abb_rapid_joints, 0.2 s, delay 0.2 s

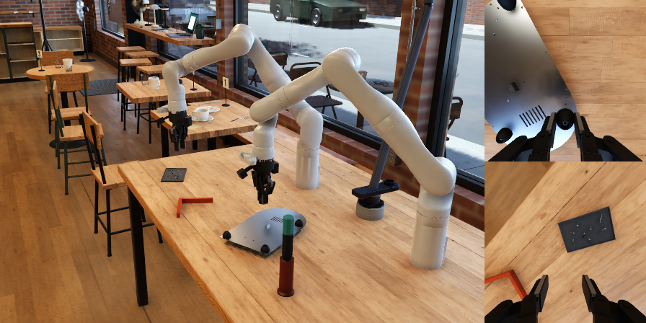R joints -15 41 33 80 -26 70 8, 512 -601 925, 0 8 -100, -69 -72 -6, 50. L joints 53 46 -6 78 6 57 -60, 374 -136 856, 0 0 -100, 0 -100 0, 26. Camera 1146 1254 1576, -42 -84 -35, -90 44 0
T_ROB_R: MoveAbsJ [-15.0,40.8,33.0,79.7,-26.1,69.8,8.3], vmax, fine, tool0;
T_ROB_R: g_MoveTo 49.7;
T_ROB_L: MoveAbsJ [52.6,46.1,-6.3,77.7,5.6,56.7,-60.2], vmax, fine, tool0;
T_ROB_L: g_MoveTo 26.3;

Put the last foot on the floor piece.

T_ROB_R: MoveAbsJ [-19.7,45.8,33.2,74.5,-25.7,67.6,16.7], vmax, fine, tool0;
T_ROB_L: MoveAbsJ [52.5,46.2,-6.4,77.6,5.5,56.7,-60.1], vmax, fine, tool0;
T_ROB_L: g_MoveTo 0.0;
